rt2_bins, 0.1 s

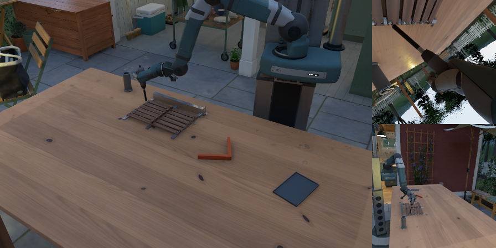R 123 -688 180, -46 -89 -1, 85 -44 -28, 0, tips 35 63 103, 20 37 68, 5 35 70. Base. Camera 1469 41 880, -79 -28 -55, -32 95 -1

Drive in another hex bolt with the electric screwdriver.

0 123 127 128 130 119 124 255 128 128 128 128 128 128 128 128 128 128 128 128
